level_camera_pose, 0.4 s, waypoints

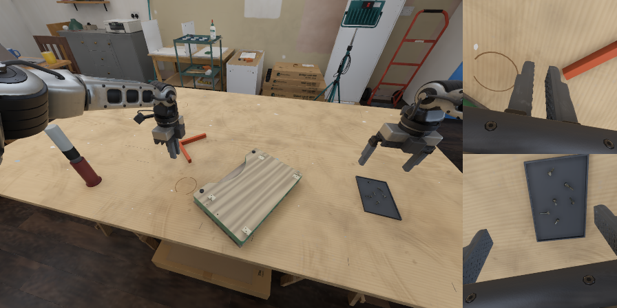R 452 372 372, -1 100 0, 98 1 -20, 110. L -196 412 463, -3 100 -4, 24 4 97, 14. Base. Head 4 42. Camera 495, 0 67 74, 100 0 0
R613593343499600500598501480110 L451603366497600496524504597014 B500500500 E500500

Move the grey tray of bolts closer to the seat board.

R623598348500600500595500469110 E499500
